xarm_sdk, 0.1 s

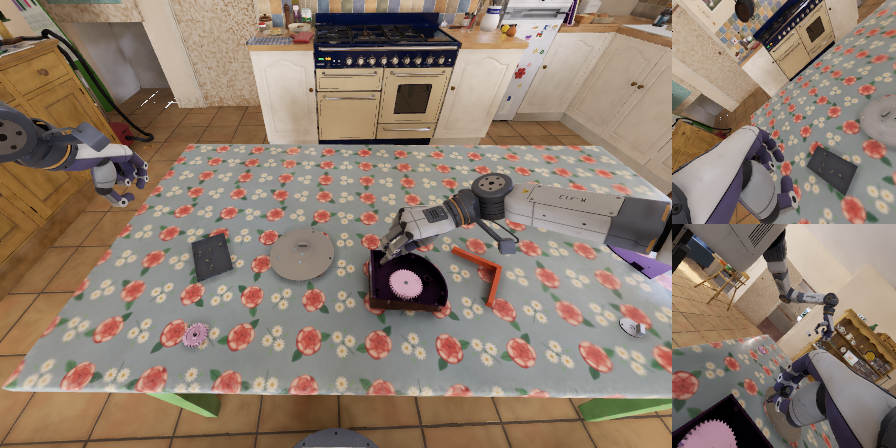R 470 -125 926, -1 49 -87, -27 84 48, 2, tips 16 40 123, 23 57 125, 6 58 124, -10 43 56, -22 42 51. L 515 388 1051, 0 1 -100, -100 2 0, 11, tips 17 -29 106, 18 -65 108, 6 -43 74, -10 -40 66, -21 -39 59. Base. Camera 130 0 1379, 68 0 -73, 0 -100 0
right.set_servo_cartesian([470.1, -124.6, 926.3, 151.3, 7.0, -166.3])
right.set_gripper_position(21)
right.move_thumb(15.9, 40.1, 122.6)
right.move_index(23.3, 57.3, 125.0)
right.move_middle(6.0, 57.5, 124.0)
right.move_ring(-9.8, 42.8, 55.9)
right.move_little(-21.8, 41.9, 51.0)
left.set_servo_cartesian([514.5, 388.3, 1051.0, 179.8, 0.4, -91.0])
left.set_gripper_position(94)
left.move_thumb(17.4, -28.7, 106.4)
left.move_index(17.5, -65.5, 107.9)
left.move_middle(6.3, -43.2, 74.3)
left.move_ring(-9.9, -39.9, 65.9)
left.move_little(-21.1, -38.7, 59.3)
base.move(0.0, 0.0, 0.0)

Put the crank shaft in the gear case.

right.set_servo_cartesian([470.0, -171.7, 907.9, 163.3, 5.0, -160.0])
right.set_gripper_position(0)
right.move_thumb(15.3, 49.7, 118.8)
right.move_index(22.6, 52.9, 123.4)
right.move_middle(5.8, 51.7, 121.2)
right.move_ring(-9.9, 43.0, 55.8)
right.move_little(-21.3, 41.2, 51.1)
left.set_servo_cartesian([514.3, 388.3, 1051.1, 179.8, 0.4, -91.0])
left.set_gripper_position(99)
left.move_thumb(18.1, -27.9, 106.3)
left.move_index(17.5, -65.3, 107.9)
left.move_middle(6.2, -43.2, 73.8)
left.move_ring(-9.9, -40.1, 65.4)
left.move_little(-21.2, -38.8, 59.0)
base.move(0.0, 0.2, 0.0)
